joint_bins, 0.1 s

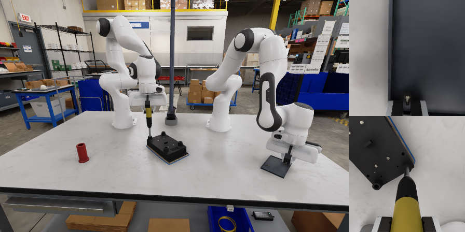R joints 34 -16 9 155 4 41 30, 350 -95 215, 0 0 -100, 18 -98 0, 30. L joints -19 28 -9 138 16 15 100, 475 606 19, 0 0 -100, -60 -80 0, 7. Camera 1169 94 487, -94 -6 -34, -6 100 1

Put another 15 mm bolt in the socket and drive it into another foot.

128 128 128 128 128 128 128 2 128 128 128 128 128 128 128 28
